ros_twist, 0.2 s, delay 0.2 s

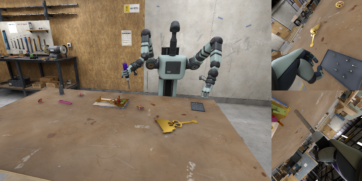R 460 -466 250, 15 -95 -27, 97 19 -12, 0, tips 29 54 86, 16 31 58, 5 30 58, -7 27 54. L 503 177 85, -8 -3 -100, -84 54 5, 6, tips 15 -26 91, 15 -53 92, 5 -36 62, -9 -34 55. Base. Camera 1568 -277 526, -94 -6 -34, -6 100 0

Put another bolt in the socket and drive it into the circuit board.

right_twist: {linear: {x: 0.103, y: 0.168, z: -0.028}, angular: {x: 0.58, y: -0.17, z: 0.76}}
right_gripper: {position: 0.000}
right_thumb: {thumb_x: 0.000, thumb_y: 0.000, thumb_z: 0.000}
right_index: {index_x: 0.000, index_y: 0.000, index_z: 0.000}
right_middle: {middle_x: 0.000, middle_y: 0.000, middle_z: 0.000}
right_ring: {ring_x: 0.000, ring_y: 0.000, ring_z: 0.000}
left_twist: {linear: {x: -0.004, y: -0.025, z: -0.019}, angular: {x: -0.10, y: 0.10, z: -1.06}}
left_gripper: {position: 0.005}
left_thumb: {thumb_x: 0.000, thumb_y: 0.000, thumb_z: 0.000}
left_index: {index_x: 0.000, index_y: 0.000, index_z: 0.000}
left_middle: {middle_x: 0.000, middle_y: 0.000, middle_z: 0.000}
left_ring: {ring_x: 0.000, ring_y: 0.000, ring_z: 0.000}
cmd_vel: {linear: {x: 0.000, y: 0.000}, angular: {z: 0.00}}
